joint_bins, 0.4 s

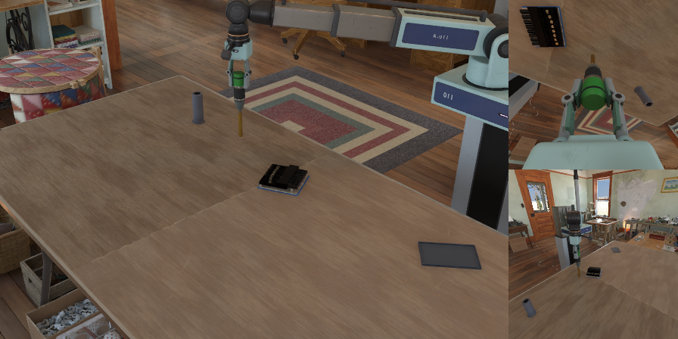R joints 42 97 155 155 0 -97 108, 620 -510 279, 0 -1 -100, 50 -87 0, 35. Torso joints 685. Base. Camera 1782 924 1040, -56 -66 -50, -76 65 -1

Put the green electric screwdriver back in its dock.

147 130 148 148 128 126 109 54 128 128 128 128
